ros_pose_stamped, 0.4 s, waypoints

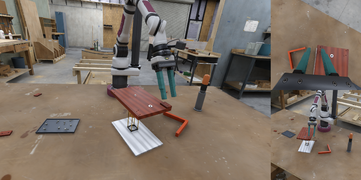R 473 148 206, 40 18 -90, 42 -91 0, 37. Camera 910 -54 407, -91 16 -38, 15 99 7
pose: {position: {x: 0.4726, y: 0.1484, z: 0.2061}, orientation: {x: -0.952, y: -0.211, z: -0.219, w: 0.049}}
gripper: {position: 0.0374}

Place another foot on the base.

pose: {position: {x: 0.3707, y: 0.2685, z: 0.2106}, orientation: {x: -0.921, y: -0.385, z: -0.061, w: 0.026}}
gripper: {position: 0.0534}
